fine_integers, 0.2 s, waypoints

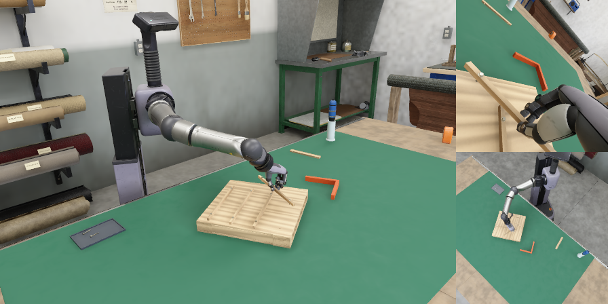R 448 -556 83, 2 10 -100, 96 27 5, 4, tips 13 29 104, 20 46 105, 5 46 106, -8 35 50. Base. Camera 141 -1625 654, 13 92 -37, 99 -15 -4
44814,-55612,8316,-18672,-24700,-1404,418,1267,2903,10443,1995,4608,10547,526,4554,10566,-825,3494,5049,0,0,0

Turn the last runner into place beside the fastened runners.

45098,-58075,8211,-20960,-22793,-1329,0,1267,3442,10257,1895,4308,10447,505,4265,10443,-823,3496,5039,-3,3,4
